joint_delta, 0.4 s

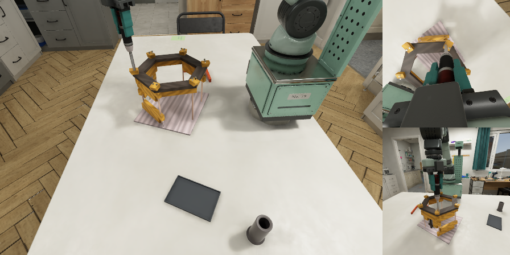R joints 7 37 11 74 -7 70 -40, 563 -31 347, 0 0 -100, 70 -71 0, 30. Camera 395 648 584, -4 -70 -72, -100 7 -1

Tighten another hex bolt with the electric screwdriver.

R502499504496497505484470
